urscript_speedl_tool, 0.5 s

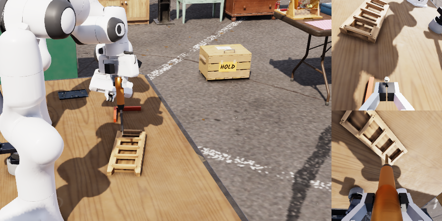R -161 634 1550, 6 98 -21, 69 -20 -70, 34. L -238 835 1857, 1 50 -86, -95 -26 -16, 2. Camera 940, 1 43 90, 100 -2 0

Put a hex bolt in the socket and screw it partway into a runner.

speedl(in_tool([0.099, -0.108, -0.107, 0.23, 0.18, -0.75]), a=5) # right
rq_move(255) # right
speedl(in_tool([0.140, -0.052, 0.168, -0.09, 0.54, 0.41]), a=5) # left
rq_move(255) # left
